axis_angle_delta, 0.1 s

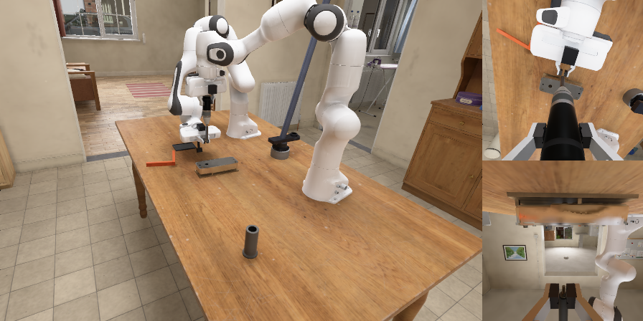R 400 -81 117, 1 99 -15, -100 1 0, 8. L 400 -68 309, -1 1 -100, -97 -23 1, 37. Camera 879 1028 630, -47 -76 -45, -87 50 6

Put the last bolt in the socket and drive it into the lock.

right position: 0.0 0.0 0.0; gripper: 0.9
left position: 0.0 0.0 0.8; gripper: 2.7
